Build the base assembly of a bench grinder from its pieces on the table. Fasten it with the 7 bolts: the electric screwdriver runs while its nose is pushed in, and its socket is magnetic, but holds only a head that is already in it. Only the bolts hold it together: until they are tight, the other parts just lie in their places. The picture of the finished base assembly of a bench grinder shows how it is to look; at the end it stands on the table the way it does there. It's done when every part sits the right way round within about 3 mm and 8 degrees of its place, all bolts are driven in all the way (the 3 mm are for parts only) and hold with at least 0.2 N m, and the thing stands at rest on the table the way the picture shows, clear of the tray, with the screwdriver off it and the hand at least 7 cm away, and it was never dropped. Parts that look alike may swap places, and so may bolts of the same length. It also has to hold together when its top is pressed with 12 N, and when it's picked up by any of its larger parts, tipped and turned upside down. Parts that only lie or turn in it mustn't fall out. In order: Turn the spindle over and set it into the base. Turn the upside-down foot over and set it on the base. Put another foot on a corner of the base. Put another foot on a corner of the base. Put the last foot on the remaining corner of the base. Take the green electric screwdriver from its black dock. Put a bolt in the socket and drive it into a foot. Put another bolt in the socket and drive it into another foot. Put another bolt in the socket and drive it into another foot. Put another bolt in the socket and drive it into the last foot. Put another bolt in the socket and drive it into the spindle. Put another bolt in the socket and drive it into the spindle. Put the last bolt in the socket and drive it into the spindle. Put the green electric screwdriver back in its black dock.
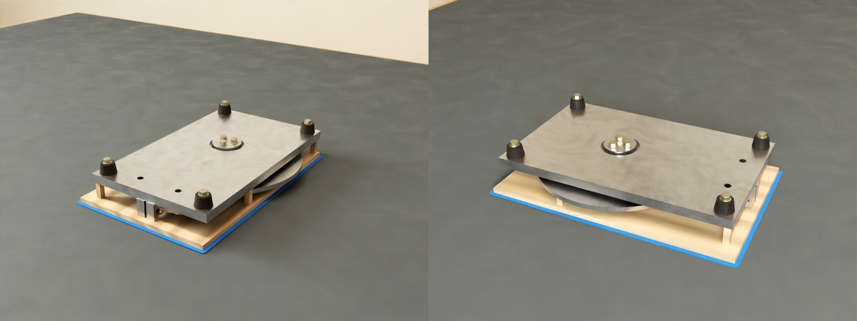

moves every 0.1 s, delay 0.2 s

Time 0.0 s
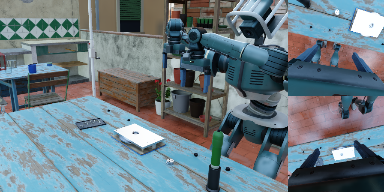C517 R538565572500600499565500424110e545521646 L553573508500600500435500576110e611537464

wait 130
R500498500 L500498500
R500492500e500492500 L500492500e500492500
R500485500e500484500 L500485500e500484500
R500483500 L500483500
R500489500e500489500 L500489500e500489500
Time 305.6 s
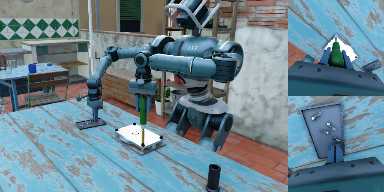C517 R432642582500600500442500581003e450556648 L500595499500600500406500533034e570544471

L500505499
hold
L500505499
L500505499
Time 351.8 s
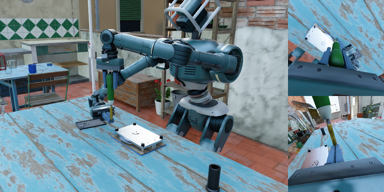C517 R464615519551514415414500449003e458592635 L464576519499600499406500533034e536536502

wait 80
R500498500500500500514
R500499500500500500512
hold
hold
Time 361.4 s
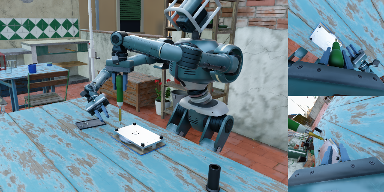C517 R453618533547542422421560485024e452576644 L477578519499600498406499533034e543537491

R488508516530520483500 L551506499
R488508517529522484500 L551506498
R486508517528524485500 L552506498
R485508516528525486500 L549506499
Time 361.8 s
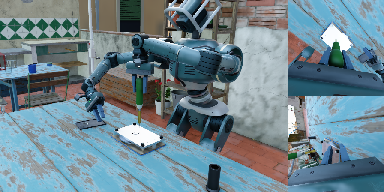C517 R448621540541561432444575534024e450565644 L499580517499600498406499533034e558539478

R485507515527527487500 L544507499
R484507514526529488500 L531510500
R485507515525530490500e498477489 L516515500
R485507515524530491500 L505513500
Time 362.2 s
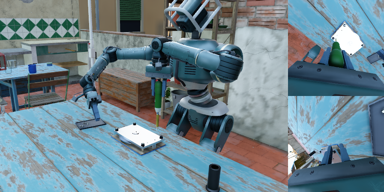C517 R442625547533577446482562577024e448556643 L518584516499600498406499533034e574542470

R485506515523531493500
R485507517523533494500e500487491
R486505517521534496500e501493494
R486505517520535498500e501496495 Le499501501
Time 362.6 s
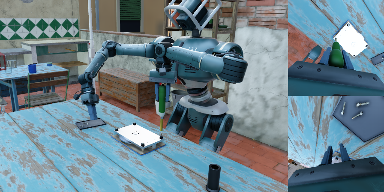C517 R436627554523590462528531591024e448547639 L521588516499600499406500533034e578544468

R486504516519535499500e500498494
R485503516517536501500e499499493
R486506517517536502500e499501493
R486507516515535504500
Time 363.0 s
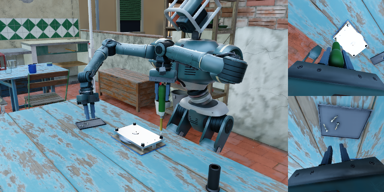C517 R430629561512597480571506570024e448545636 L521588516499600499406500533034e577544468

R487511515513532505500
R491515511509523504500e500508492
R495517505504511502500
R498514502
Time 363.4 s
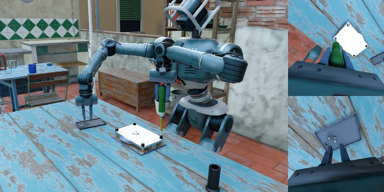C517 R425633568501600498596499529024e447544632 L521588516499600499406500533034e578543468

R500506500
hold
R500500500
hold
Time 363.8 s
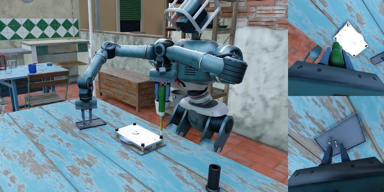C517 R424638568500600500597500524024e447548631 L521588516499600499406500533034e578544468

hold
hold
hold
hold
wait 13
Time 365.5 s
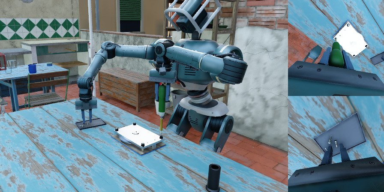C517 R424638568500600500597500524024e447548631 L521588516499600499406500533034e578544468

hold
hold
hold
hold
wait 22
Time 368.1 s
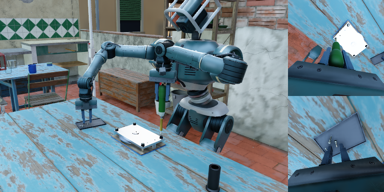C517 R424638568500600500597500524024e447548631 L521588516499600499406500533034e578544468

hold
hold
hold
hold
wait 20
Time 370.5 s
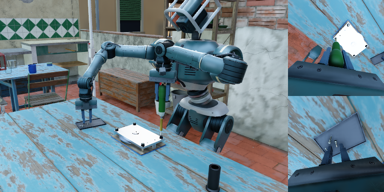C517 R424638568500600500597500524024e447548631 L521588516499600499406500533034e578544468

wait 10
R500500500500500500487
R501503501500501500500
R502506502
R502506502500501500500
R501505502
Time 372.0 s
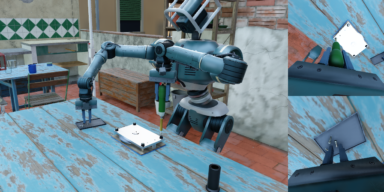C517 R424638569500600500597500523013e447548631 L521588516499600499406500533034e578544468

R501504501
R501503501
hold
R500501500500500500497 L500500501
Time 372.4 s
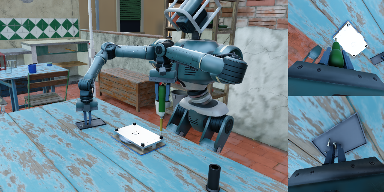C517 R425641569500600500597500523011e447549631 L521588516499600499406500533034e578544468

L500502503
R500500500 L501504505
R500500503 L501504504
R499501505 L500503502
